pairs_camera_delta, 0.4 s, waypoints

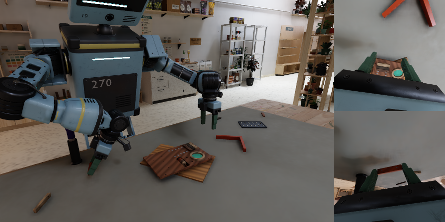R -290 214 727, -49 86 14, 26 29 -92, 65. L 200 64 904, 3 95 31, 48 26 -84, 67. Base. Camera 472, -3 -95 -31

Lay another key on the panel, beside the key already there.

R: position x=+113 y=-52 z=+32 rotation rx=+7.5 ry=+3.4 rz=-25.5 grip=-11 | L: position x=+0 y=+0 z=+0
